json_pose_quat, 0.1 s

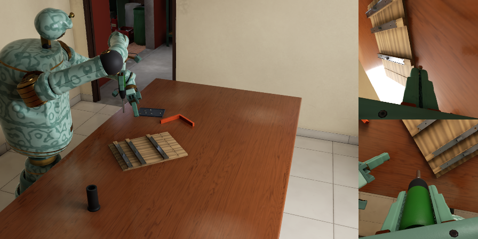R 401 40 278, 1 0 -100, 0 -100 0, 34. L 459 139 83, 19 -71 -68, 14 71 -69, 2. Base. Camera 504 -1623 937, 9 89 -45, 100 -10 1
{"right": {"position": [0.401, 0.040, 0.278], "rotation": [0.001, 1.000, 0.002, 0.007], "gripper": 0.034}, "left": {"position": [0.459, 0.139, 0.083], "rotation": [0.116, 0.029, 0.917, -0.381], "gripper": 0.002}, "base": [0.000, 0.000, 0.000]}

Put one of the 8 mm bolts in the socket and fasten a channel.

{"right": {"position": [0.400, 0.041, 0.280], "rotation": [0.000, 1.000, 0.002, 0.007], "gripper": 0.000}, "left": {"position": [0.449, 0.123, 0.087], "rotation": [0.060, -0.115, 0.892, -0.432], "gripper": 0.000}}
